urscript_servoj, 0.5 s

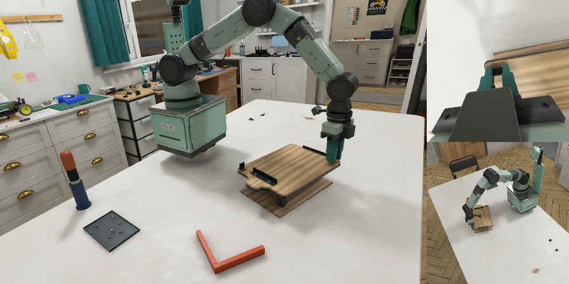R joints -11 57 -7 81 9 42 18, 566 33 107, 0 0 -100, -31 -95 0, 19. Camera 717 -763 517, -57 71 -41, 80 59 -8
servoj([-0.1867, 1.0003, -0.1233, 1.4203, 0.1539, 0.7319, 0.3188])
rq_move(204)

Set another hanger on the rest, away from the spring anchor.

servoj([-0.1904, 1.0000, -0.1217, 1.4397, 0.1556, 0.7117, 0.3200])
rq_move(164)
